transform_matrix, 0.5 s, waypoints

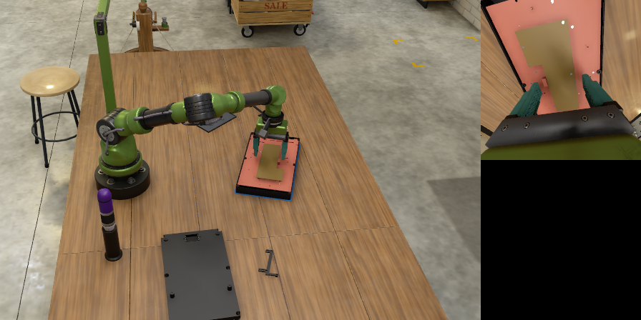R 476 33 816, 0 0 -100, -95 33 0, 80. Camera 143 -1389 1902, 13 78 -61, 99 -14 3
matrix: -0.325 -0.946 0.001 0.476 -0.946 0.325 0.003 0.033 -0.003 0.000 -1.000 0.816; gripper: 0.080

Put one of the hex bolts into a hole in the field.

matrix: -0.661 -0.750 0.004 0.439 -0.750 0.661 0.000 0.128 -0.003 -0.003 -1.000 0.849; gripper: 0.012
